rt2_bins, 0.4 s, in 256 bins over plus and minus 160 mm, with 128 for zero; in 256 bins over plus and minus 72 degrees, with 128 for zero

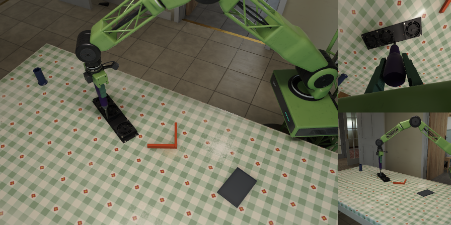R 996 62 198, 0 1 -100, -55 84 1, 37. Base. Camera 755 890 1084, -3 -62 -78, -100 5 0

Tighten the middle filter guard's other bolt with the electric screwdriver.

0 129 128 127 128 128 128 188 128 128 128
